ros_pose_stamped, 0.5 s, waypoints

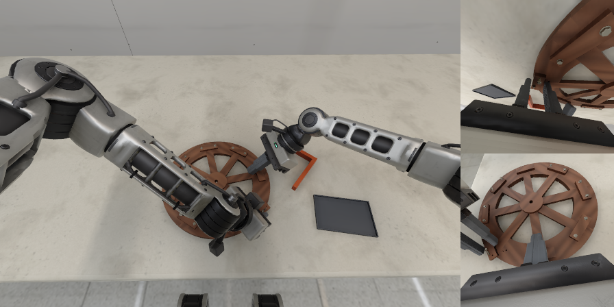R 435 -63 39, -16 65 -74, 97 23 0, 0. L 317 -73 27, 35 -45 -82, 79 61 0, 25. Base. Head 0 53. Camera 114 0 541, 60 0 -80, 0 -100 0
right_pose: {position: {x: 0.4347, y: -0.0633, z: 0.0395}, orientation: {x: -0.577, y: -0.733, z: -0.222, w: 0.281}}
right_gripper: {position: 0.0000}
left_pose: {position: {x: 0.3173, y: -0.0728, z: 0.0269}, orientation: {x: 0.421, y: 0.856, z: -0.133, w: 0.269}}
left_gripper: {position: 0.0254}
base: {forward: 0.0000, left: 0.0000, turn_left: 0.000}
head: {pan: 0.001, tilt: 0.925}

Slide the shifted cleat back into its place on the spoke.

right_gripper: {position: 0.0003}
left_pose: {position: {x: 0.3186, y: -0.0751, z: 0.0277}, orientation: {x: 0.421, y: 0.856, z: -0.134, w: 0.269}}
base: {forward: -0.0001, left: 0.0000, turn_left: 0.000}
head: {pan: 0.000, tilt: 0.925}
